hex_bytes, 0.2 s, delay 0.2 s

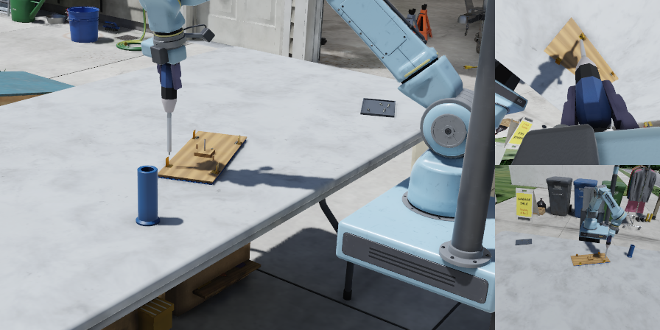R -138 468 1643, 12 98 13, -72 0 69, 33. Base. Camera 680, 1 37 93, 100 -4 0

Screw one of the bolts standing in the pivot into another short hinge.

8037F8805800800800FF9800800800
